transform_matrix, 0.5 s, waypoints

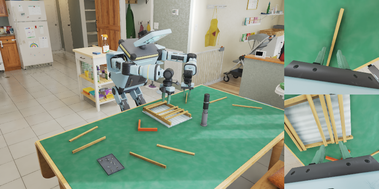R 658 -213 150, 0 -8 -100, 100 -5 0, 44. L 499 222 31, 0 0 -100, -79 -61 0, 36. Base. Camera 1703 -1288 804, -72 59 -37, 63 77 0
right matrix: 0.054 0.999 -0.002 0.658 0.995 -0.054 -0.081 -0.213 -0.081 0.002 -0.997 0.150; gripper: 0.044
left matrix: 0.611 -0.791 0.002 0.499 -0.791 -0.611 0.004 0.222 -0.002 -0.004 -1.000 0.031; gripper: 0.036
base: 0.000 0.000 0.000

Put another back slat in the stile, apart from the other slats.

right matrix: 0.054 0.999 -0.002 0.658 0.995 -0.054 -0.082 -0.214 -0.082 0.002 -0.997 0.149
left matrix: 0.611 -0.792 0.001 0.498 -0.792 -0.611 0.004 0.223 -0.003 -0.004 -1.000 0.014
